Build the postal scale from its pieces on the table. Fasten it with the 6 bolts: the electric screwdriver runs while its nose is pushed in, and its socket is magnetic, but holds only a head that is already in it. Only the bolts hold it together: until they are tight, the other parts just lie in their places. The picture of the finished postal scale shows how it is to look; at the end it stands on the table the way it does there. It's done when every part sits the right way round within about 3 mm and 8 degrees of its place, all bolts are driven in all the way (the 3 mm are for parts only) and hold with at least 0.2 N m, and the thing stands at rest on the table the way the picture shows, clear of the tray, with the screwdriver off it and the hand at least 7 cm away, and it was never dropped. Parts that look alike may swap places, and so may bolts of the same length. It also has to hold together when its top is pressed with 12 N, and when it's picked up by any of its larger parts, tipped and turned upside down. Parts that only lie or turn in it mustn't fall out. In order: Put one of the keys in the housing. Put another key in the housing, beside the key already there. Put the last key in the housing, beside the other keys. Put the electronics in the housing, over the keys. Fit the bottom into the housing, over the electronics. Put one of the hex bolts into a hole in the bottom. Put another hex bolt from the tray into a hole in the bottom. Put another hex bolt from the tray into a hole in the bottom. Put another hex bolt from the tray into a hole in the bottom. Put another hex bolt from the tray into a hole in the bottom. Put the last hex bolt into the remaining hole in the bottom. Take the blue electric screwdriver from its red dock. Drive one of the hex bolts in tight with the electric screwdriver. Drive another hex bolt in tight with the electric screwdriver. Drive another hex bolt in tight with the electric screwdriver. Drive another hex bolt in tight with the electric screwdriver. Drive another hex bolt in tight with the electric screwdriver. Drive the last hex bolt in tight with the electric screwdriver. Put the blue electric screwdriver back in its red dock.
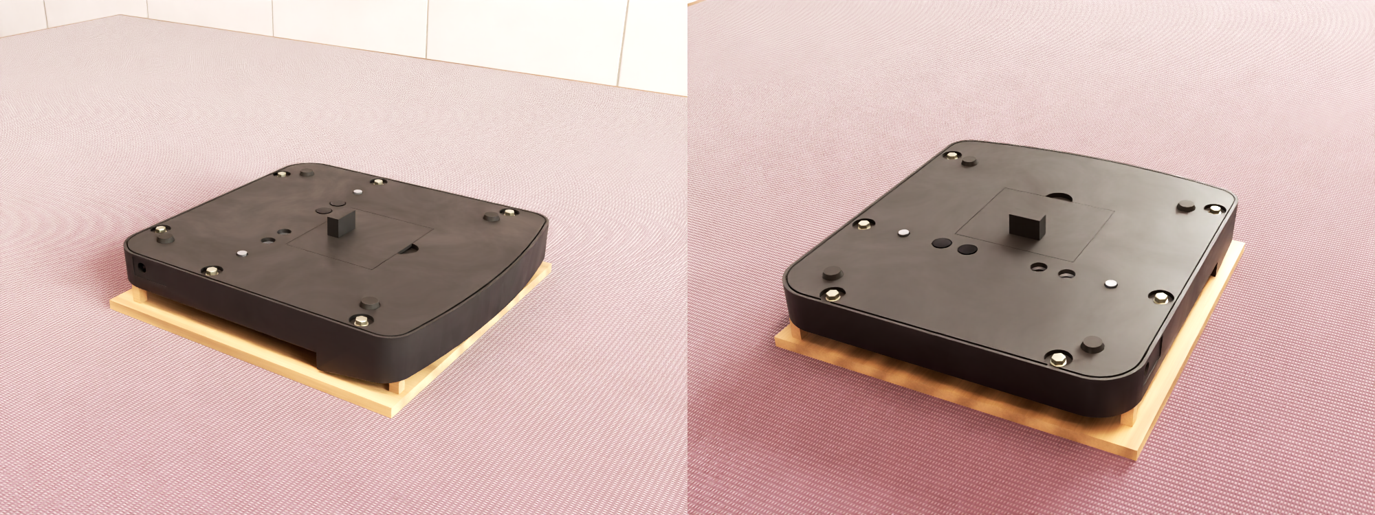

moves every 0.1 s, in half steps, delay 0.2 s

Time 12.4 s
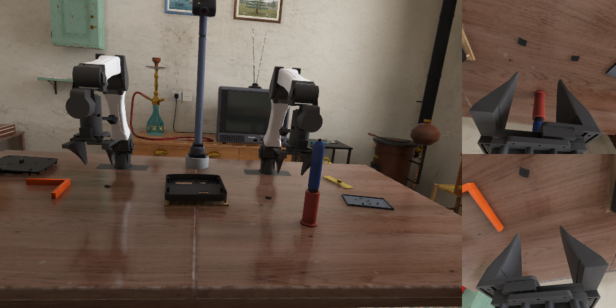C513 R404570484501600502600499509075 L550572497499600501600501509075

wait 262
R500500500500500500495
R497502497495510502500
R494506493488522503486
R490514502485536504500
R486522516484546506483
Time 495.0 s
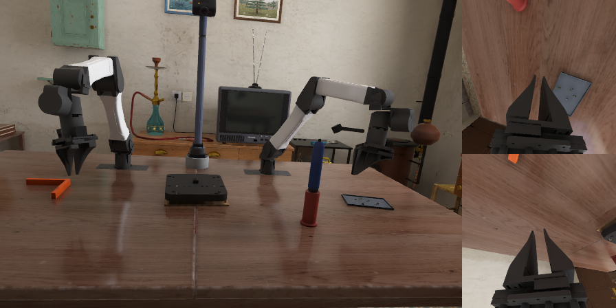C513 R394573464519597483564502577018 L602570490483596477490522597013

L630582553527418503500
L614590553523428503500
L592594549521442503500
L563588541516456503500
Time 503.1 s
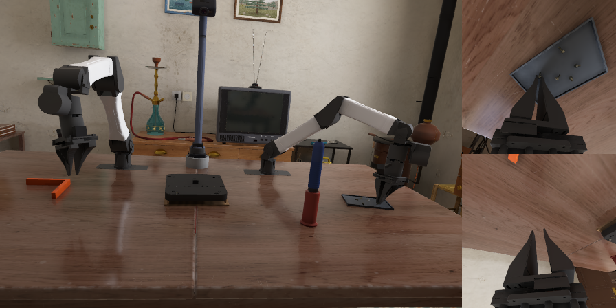C513 R394573464519597482564502577018 L628596504487599497436494577006

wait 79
L499492497
L500476496496502498500
L501456492492504494500
L499442488490510489500
L495434481488516484500
L481424468486528478500
L462424453483540475500
L431434439483552475500
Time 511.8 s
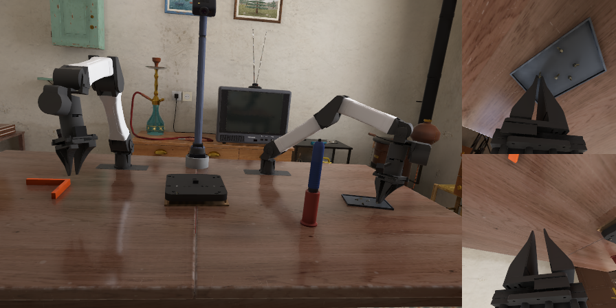C513 R394573464519597482564502577018 L628591503490599495439498579006

L404448429483562475500
L385456429483568475500
L376460434484572473500
L376462443482572472500
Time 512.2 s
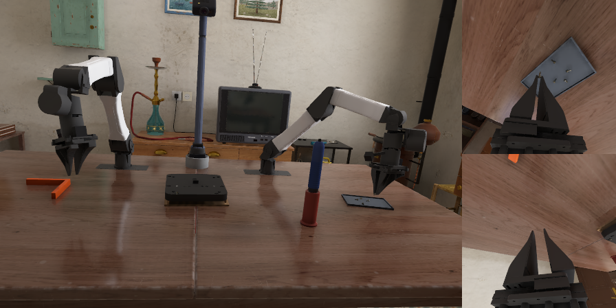C513 R394573464519597482564502577018 L617585496496599490457507590006

L379464453482572472500
L380468464480574471500
L380472471479574473500
L377476481477576472500
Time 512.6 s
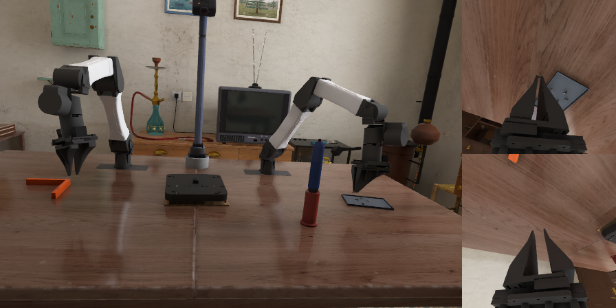C513 R394573464519597482564502577018 L596581488500599485491515598006

L377478487477576472500
L377482496475578472500
L377486502475578473500
L379492508475578473500
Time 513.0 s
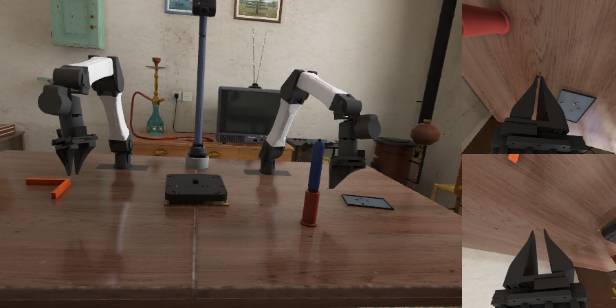C513 R394573464519597482564502577018 L573579487502597475533523592006

L380496510475578473500
L381498502472578474500
L382498489472580474500
L381498467471578476500
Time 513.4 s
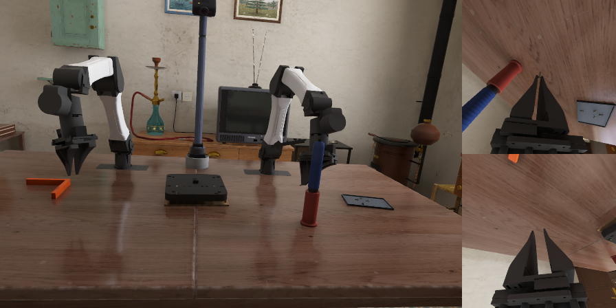C513 R394573464519597482564502577018 L555579490500595467562525574006

L376500445469578475500
L369502435468576477500
L364506436470574480500
L362510441471570481500
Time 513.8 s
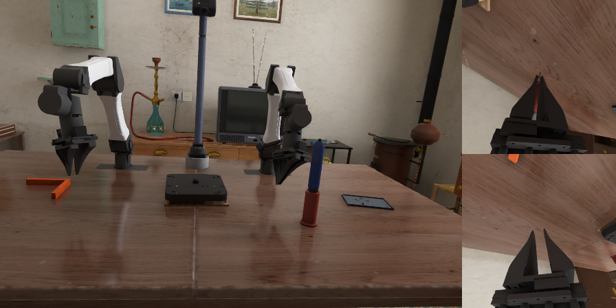C513 R394573464519597482564502577018 L533579486493590456589525537006

L359504444471568483500
L355496451466568483500
L351490456464566486500
L349488466464564486500
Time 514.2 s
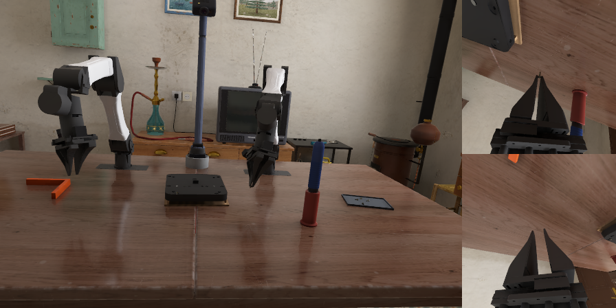C513 R394573464519597482564502577018 L512582482483586452598520502006

L347488474465562489500
L346486482467560490500
L347484489466558492500
L345486499468556493500
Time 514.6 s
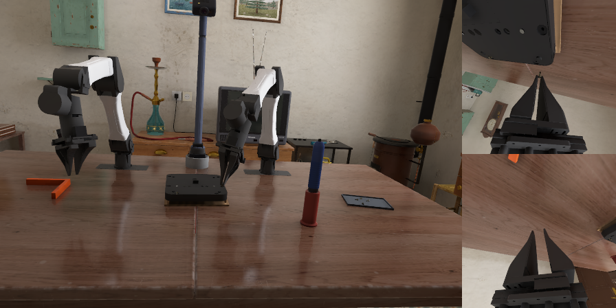C513 R394573464519597482564502577018 L492581481472581448595515473006

L347488509467552494500
L357494518471548496500
L372502522475542498500
L404518523482532496500
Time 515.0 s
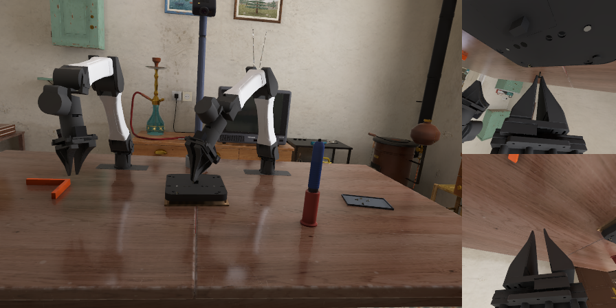C513 R394573464519597482564502577018 L467579485458574448582507444006

L438538521489522495500
L467546516493512495500
L490546509496506494500
L502544505
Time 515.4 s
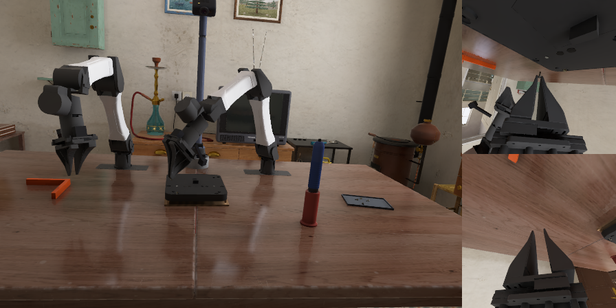C513 R394573464519597482564502577018 L455582490451572450573503432006

L505536502501502494500
hold
hold
hold
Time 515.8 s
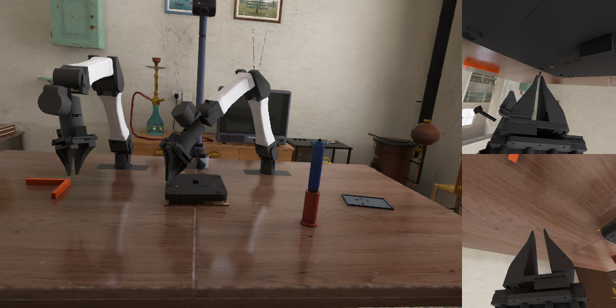C513 R394573464519597482564502577018 L455585491452572450573501432006

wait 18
L496516498501498498500
L493510495504496502500
L492510492
L491512491
L490512493504496502500
L490512493
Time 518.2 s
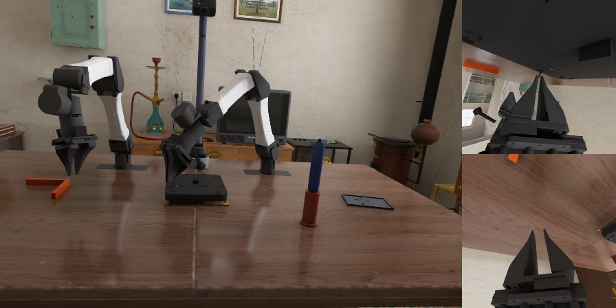C513 R394573464519597482564502577018 L455585490452573451573502432006

L490512493
L490512493
L490510493502498501500
L490508493
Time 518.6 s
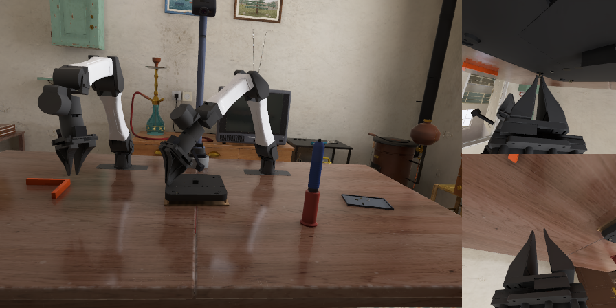C513 R394573464519597482564502577018 L455587490453573451574503433006

L495516496503498499500
L502526501505498498500
L505532504506498496500
hold
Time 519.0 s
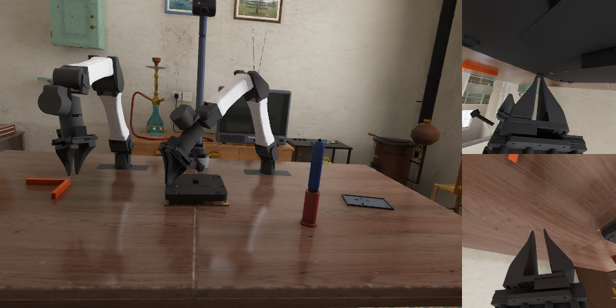C513 R394573464519597482564502577018 L455587490453574451574503433006

hold
hold
hold
hold
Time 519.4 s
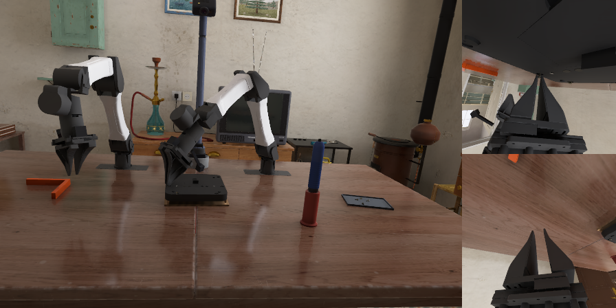C513 R394573464519597482564502577018 L455587490453574451574503433006

hold
hold
hold
hold
hold
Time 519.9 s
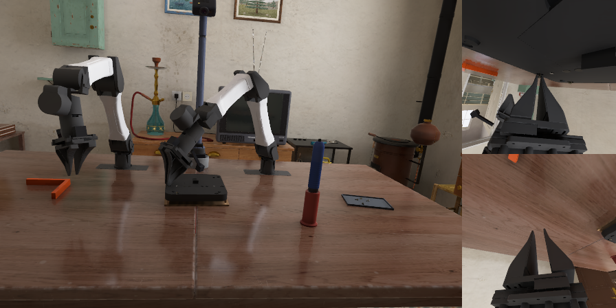C513 R394573464519597482564502577018 L455587490453574451574503433006

hold
hold
hold
hold
hold
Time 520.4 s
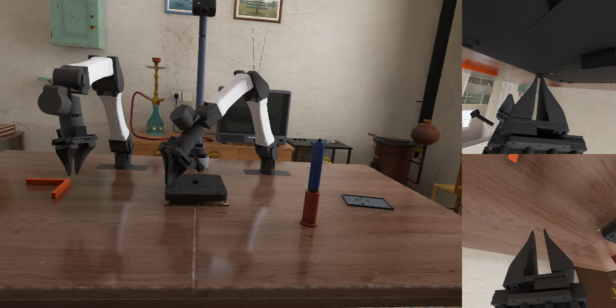C513 R394573464519597482564502577018 L455587490453574451574503433006

hold
hold
hold
hold
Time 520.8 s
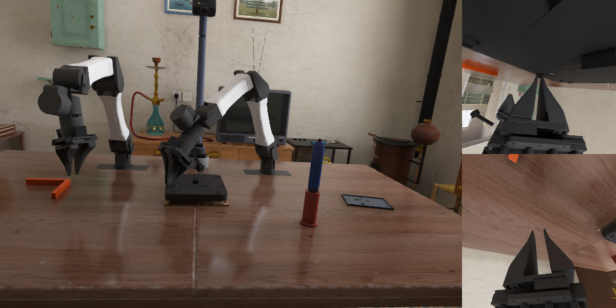C513 R394573464519597482564502577018 L455587490453574451574503433006

hold
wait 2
L503528503
L500514500503500499500
L498496495499500502515
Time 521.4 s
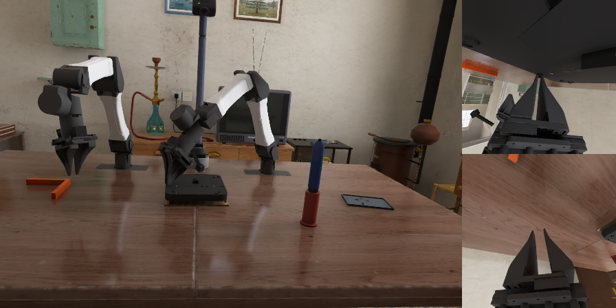C513 R394573464519597482564502577018 L455587490453574451574503433006

L496492494497500501508
hold
hold
hold
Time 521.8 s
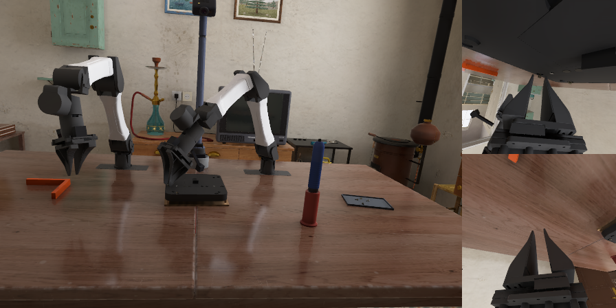C513 R394573464519597482564502577018 L455587490453574451574503433014

hold
hold
hold
hold
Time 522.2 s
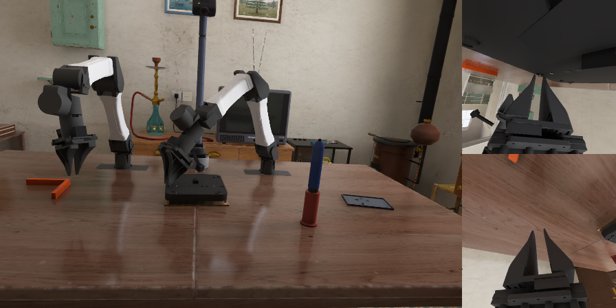C513 R394573464519597482564502577018 L455587490453574451574503433014

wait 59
L499488497
L502474501498502499500
L510460502
L523450502497502497500
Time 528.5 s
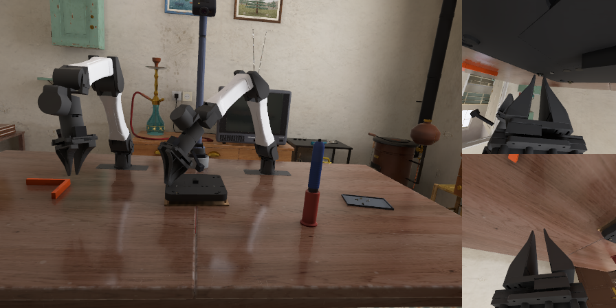C513 R394573464519597482564502577018 L455587490453574451574503433014

L540436494496500494500
L556426483494498493500
L581434470494494489500
L611458466497490483500
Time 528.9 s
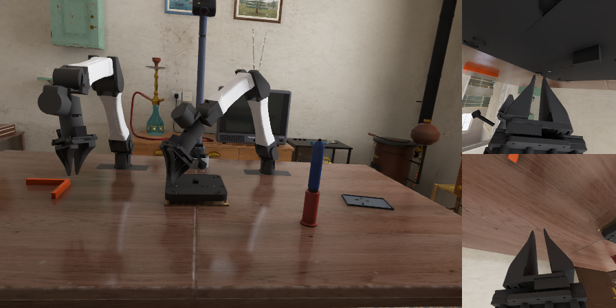C513 R394573464519597482564502577018 L458584491455575452574501433014

L635482468501488478500
L648500467504486476500
L656512473508486473500
L658516480510486472500
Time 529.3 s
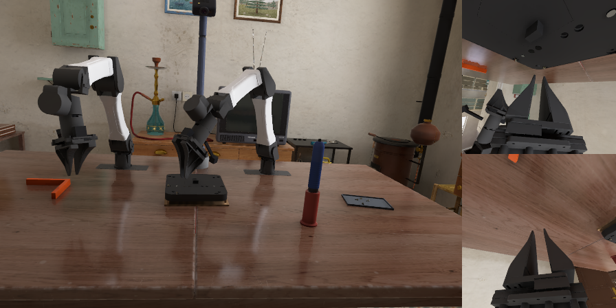C513 R394573464519597482564502577018 L473579484463577448578496438014

L657512486511486474500
L657506495511488474500
L659500501511488476503
L661500506512488477500
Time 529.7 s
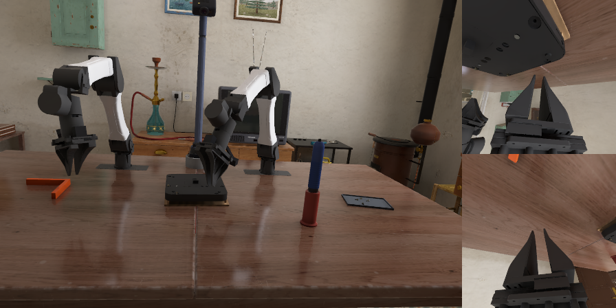C513 R394573464519597482564502577018 L495582479476583449583490445014

L660502514514490478497
L660504525516490479500
L655502536518490479500
L651500545518490479500
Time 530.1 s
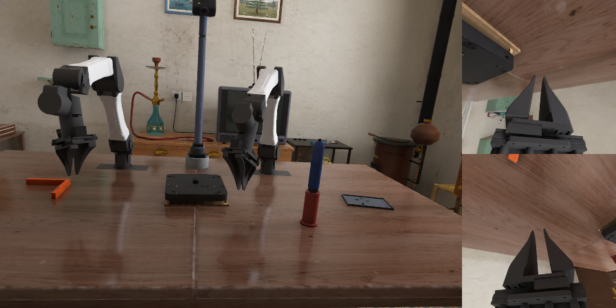C513 R394573464519597482564502577018 L518583477488587452586485452014

L646498551519490482500
L642498559521490483500
L644496566523488484503
L646488567524488485500
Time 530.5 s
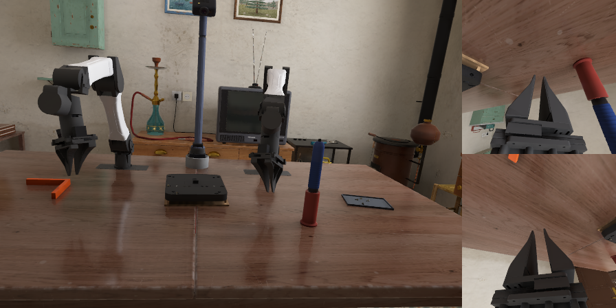C513 R394573464519597482564502577018 L540584481499591458589482458014

L645488568528486486497
L641498571534486487500
L640504569541484487500
L638506559543484491500
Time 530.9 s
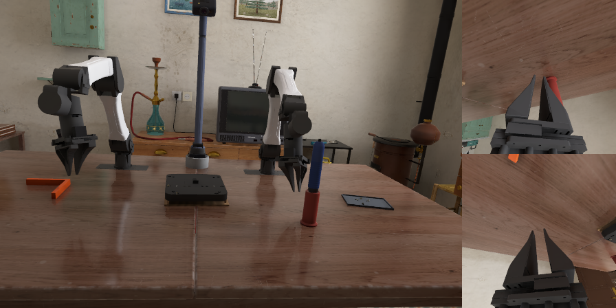C513 R394573464519597482564502577018 L561584490507595470592481465014

L637512556547482492500
L637510561548482495500
L637504567547482497503
L632498572546482501500
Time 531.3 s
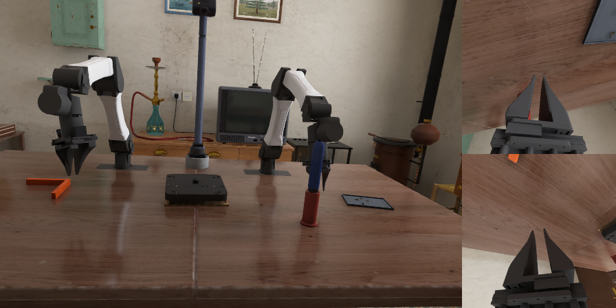C513 R394573464519597482564502577018 L581585496514598487595483472014

L631498575543484502497
L628504576540482504500
L622512576535484505500
L610522568529484504500
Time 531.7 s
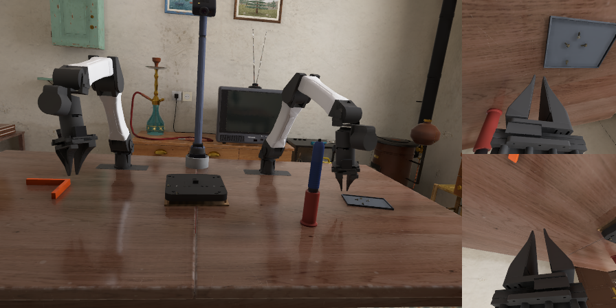C513 R394573464519597482564502577018 L602584503514599505597487482014

L587534560523488503500
L559546550520492504500
L531548538515496505503
L515542526513500506500
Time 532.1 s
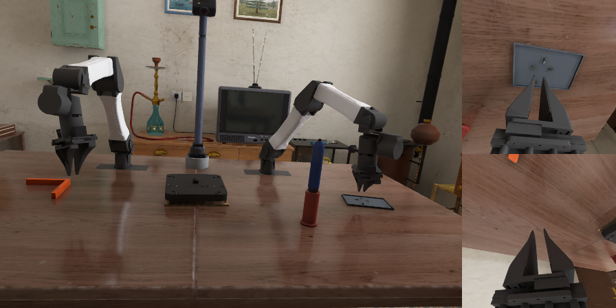C513 R394573464519597482564502577018 L616588511512598516599490490014

L504532515509502504497
L502524510
hold
hold
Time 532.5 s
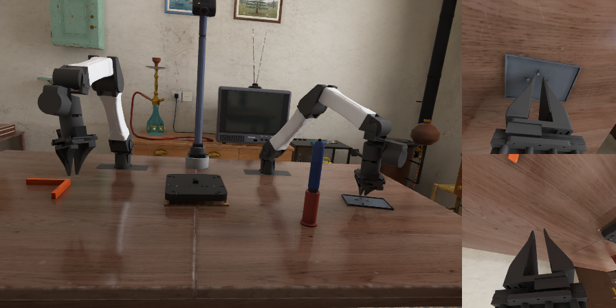C513 R394573464519597482564502577018 L618591514510598520599492490014

hold
hold
L500520509505500502503
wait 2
L500520509505500502497
hold
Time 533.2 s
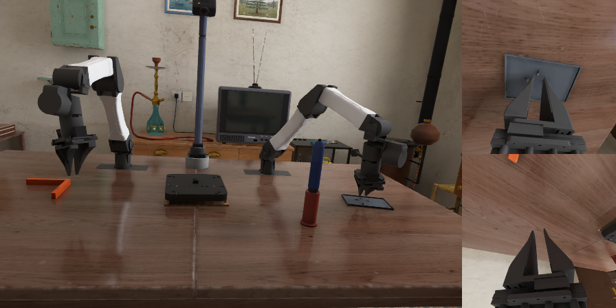C513 R394573464519597482564502577018 L618591514510598519599492490017

hold
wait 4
L500520509505502502503
hold
L500520509505502502497
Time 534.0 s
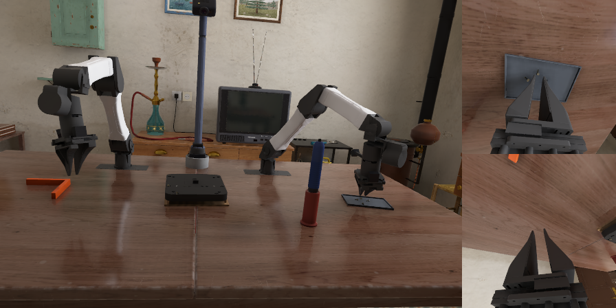C513 R394573464519597482564502577018 L618591514510598519599492490017

hold
L501518507
hold
hold
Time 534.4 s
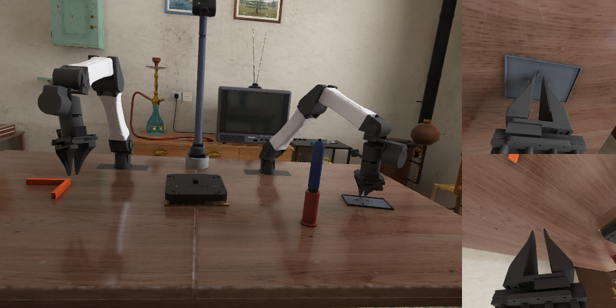C513 R394573464519597483564502577018 L618591514510598520599492490014

hold
hold
L501518507505500502503
hold
L501518507505500502497
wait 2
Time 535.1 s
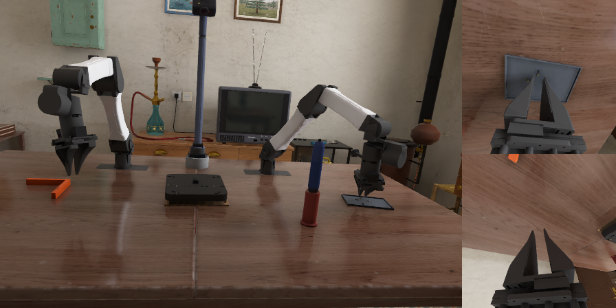C513 R394573464519597483564502577018 L618591514510598520599492490013

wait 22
L500516504503498503500
L497514503501494507500
L495516502501494512500
L495520502501494513500
L497520501501496513500
L497520501501496513500
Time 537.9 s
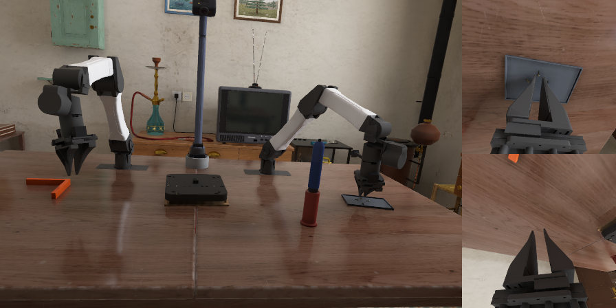C513 R394574464519597483564502577018 L617592514508598520599494491013

L497518501
L500518500501498512500
L500516500
L502516501
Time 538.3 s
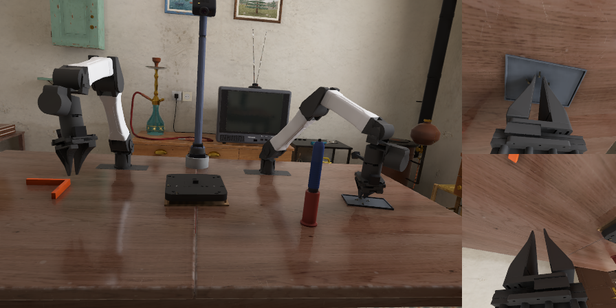C513 R394574464519597483564502577018 L617594514503598520600498492013

hold
L504512502
L504512502
hold
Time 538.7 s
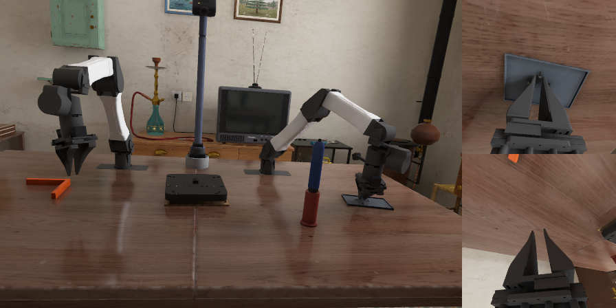C513 R394574464519597483564502577018 L617594514502598520600500493013

hold
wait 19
L502504501501500503500
L501498498500500500497
L501496498
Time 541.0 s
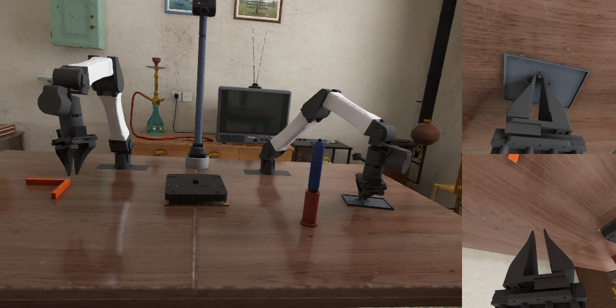C513 R394574464519597483564502577018 L617595513502598520600500493013

L501494498498500499497
hold
hold
hold
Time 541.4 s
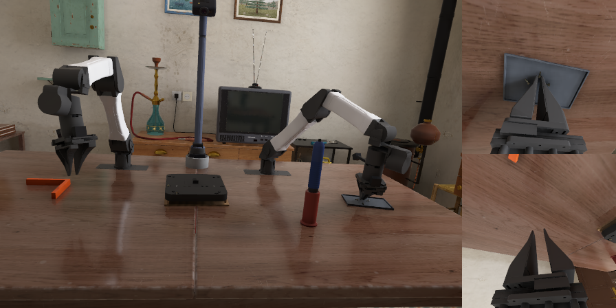C513 R394574464519597483564502577018 L617594513502598520600499493006

hold
hold
hold
hold
hold
hold
hold
hold
hold
hold
hold
hold
hold
hold
hold
hold
hold
hold
hold
hold
hold
hold
hold
hold
hold
hold
hold
hold
hold
hold
hold
hold
hold
hold
L501496498
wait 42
L500486500
L496468500498496499500
L491450496496496498500
L488436484491496496500
L479428464486500492500
L461426445479502488500
